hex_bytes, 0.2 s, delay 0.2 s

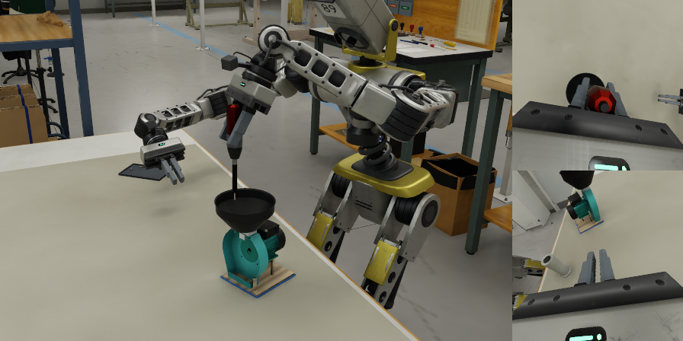R -203 590 1385, 48 44 -76, -86 9 -49, 9. L -51 379 1102, -43 88 -23, -46 0 89, 30. Base. Camera 724, 0 38 93, 100 -1 0

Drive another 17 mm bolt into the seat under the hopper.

65A80E66C7C067885BE987938078C5800800800FFA800800800
